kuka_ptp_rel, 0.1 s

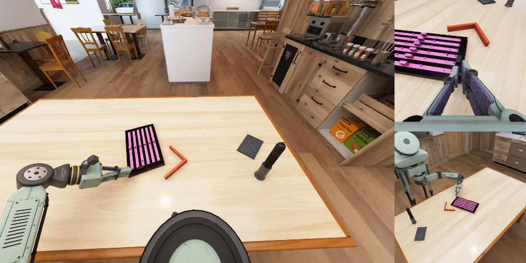R joints -117 72 84 102 55 86 75, 526 295 55, 40 -69 -61, -86 -50 0, 6. Torso joints 603. Base. Head -2 45. Camera 237 -3 574, 71 -2 -71, -4 -100 0

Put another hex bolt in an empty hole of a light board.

PTP_REL {A1 -0.76, A2 2.91, A3 0.34, A4 3.93, A5 3.37, A6 -3.52, A7 -7.19}
GRIP(3.8)
